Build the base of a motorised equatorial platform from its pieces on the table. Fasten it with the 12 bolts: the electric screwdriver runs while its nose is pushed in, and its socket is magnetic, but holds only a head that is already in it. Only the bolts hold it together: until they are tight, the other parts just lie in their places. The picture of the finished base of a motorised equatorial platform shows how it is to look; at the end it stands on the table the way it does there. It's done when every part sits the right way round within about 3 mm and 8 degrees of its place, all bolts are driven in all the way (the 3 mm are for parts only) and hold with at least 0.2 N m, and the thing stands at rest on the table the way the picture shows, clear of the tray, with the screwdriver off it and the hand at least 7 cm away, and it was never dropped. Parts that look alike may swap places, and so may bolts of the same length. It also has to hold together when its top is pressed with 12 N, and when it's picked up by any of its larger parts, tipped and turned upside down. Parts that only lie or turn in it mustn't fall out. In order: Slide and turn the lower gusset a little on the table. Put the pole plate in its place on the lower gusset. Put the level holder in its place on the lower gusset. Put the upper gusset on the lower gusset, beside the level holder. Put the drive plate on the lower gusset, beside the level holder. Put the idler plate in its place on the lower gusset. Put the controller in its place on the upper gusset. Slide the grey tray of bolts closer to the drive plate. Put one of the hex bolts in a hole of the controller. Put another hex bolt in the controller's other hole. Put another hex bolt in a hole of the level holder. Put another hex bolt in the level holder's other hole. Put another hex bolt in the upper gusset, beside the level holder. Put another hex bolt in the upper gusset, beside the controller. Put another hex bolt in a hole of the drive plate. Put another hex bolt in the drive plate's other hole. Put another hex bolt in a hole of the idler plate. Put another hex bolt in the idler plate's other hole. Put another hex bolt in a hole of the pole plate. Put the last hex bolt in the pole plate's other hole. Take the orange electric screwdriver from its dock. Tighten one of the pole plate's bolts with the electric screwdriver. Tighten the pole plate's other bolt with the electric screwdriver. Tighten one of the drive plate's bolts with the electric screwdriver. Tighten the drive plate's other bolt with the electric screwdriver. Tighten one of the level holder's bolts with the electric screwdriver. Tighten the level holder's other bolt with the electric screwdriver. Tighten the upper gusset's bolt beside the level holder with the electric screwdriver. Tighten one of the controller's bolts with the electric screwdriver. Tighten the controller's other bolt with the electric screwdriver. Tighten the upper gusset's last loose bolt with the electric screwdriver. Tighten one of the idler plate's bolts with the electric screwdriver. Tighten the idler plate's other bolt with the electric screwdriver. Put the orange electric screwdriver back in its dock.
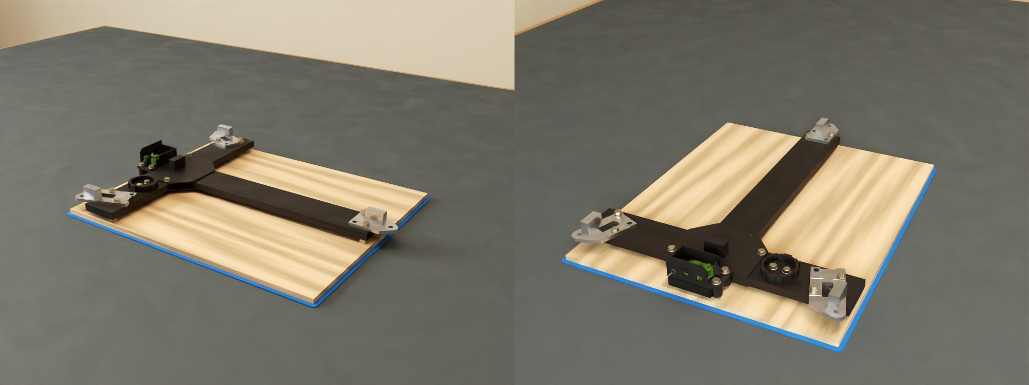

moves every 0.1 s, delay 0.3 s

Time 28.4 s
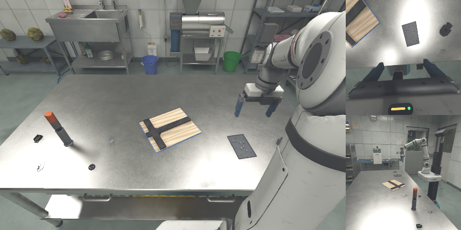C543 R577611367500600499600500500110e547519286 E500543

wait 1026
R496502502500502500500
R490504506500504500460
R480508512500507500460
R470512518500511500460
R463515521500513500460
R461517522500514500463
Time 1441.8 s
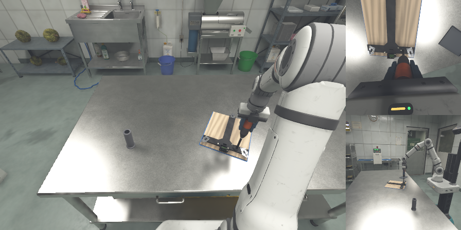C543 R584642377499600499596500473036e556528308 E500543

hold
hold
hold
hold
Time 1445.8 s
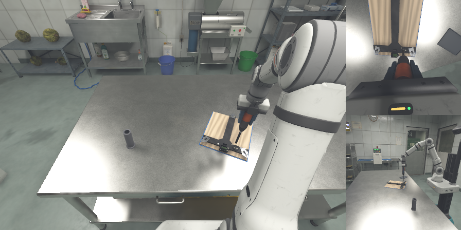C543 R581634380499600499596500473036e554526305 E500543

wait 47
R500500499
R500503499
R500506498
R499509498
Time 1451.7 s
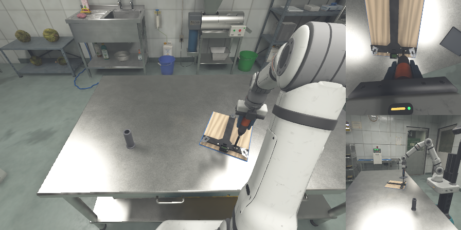C543 R581640379499600499596500473036e555528308 E500543

R499500498
hold
R500500498
R500500498
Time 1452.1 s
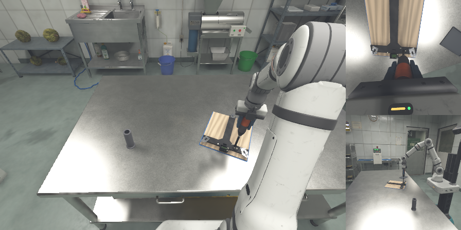C543 R581640379500600499596500473036e555528308 E500543

R500500498
hold
R500500500
hold
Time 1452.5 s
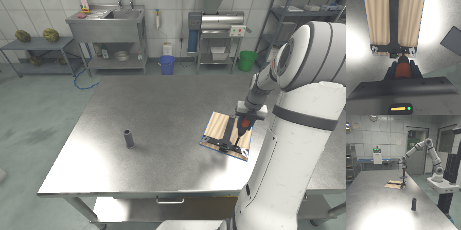C543 R581641378499600499596500473036e555527307 E500543

R500501501
hold
R500502500
hold
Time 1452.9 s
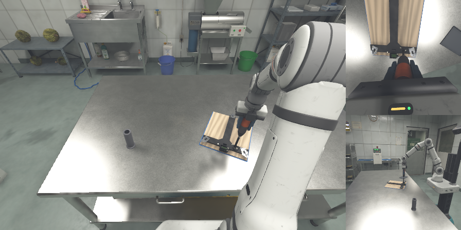C543 R581641378499600499596500473036e555527308 E500543

R500502500
R500502500
R500503500
hold
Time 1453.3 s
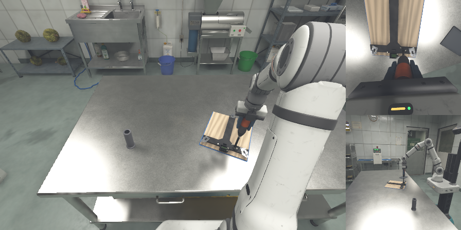C543 R581641378499600499596500473036e555528308 E500543

hold
hold
hold
hold
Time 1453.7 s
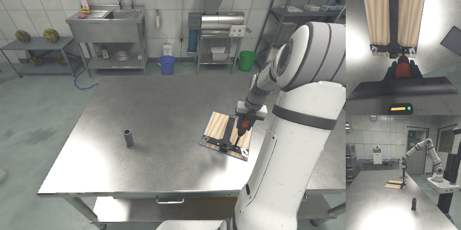C543 R581641378499600499596500473036e555528308 E500543

hold
hold
hold
hold
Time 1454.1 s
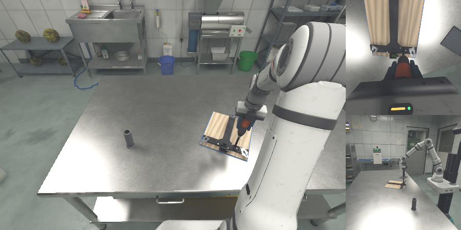C543 R581641378499600499596500473036e555528308 E500543

hold
hold
hold
hold
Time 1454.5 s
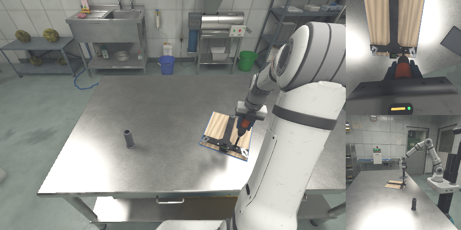C543 R581641378499600499596500473036e555528308 E500543

hold
R500503500
hold
R500504500
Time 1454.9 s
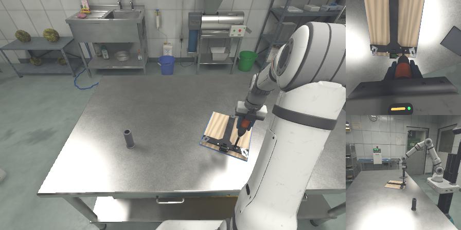C543 R581641378499600499596500473036e555528308 E500543

hold
hold
hold
hold
